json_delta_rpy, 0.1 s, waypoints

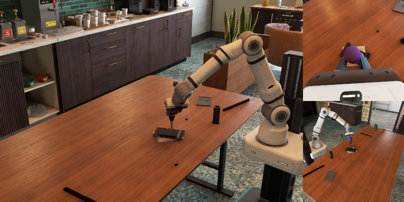R 366 -428 161, -31 -54 -78, -87 50 0, 37. Base. Camera 1685 611 930, -69 -62 -39, -67 74 0

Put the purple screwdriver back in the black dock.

{"arm": {"position": {"x": -0.3, "y": 1.0, "z": -1.2}, "rotation": {"roll": 0.4, "pitch": 0.0, "yaw": -0.5}, "grip": 0.00}, "base": {"forward": 0.0, "left": 0.0, "turn_left": -0.1}}
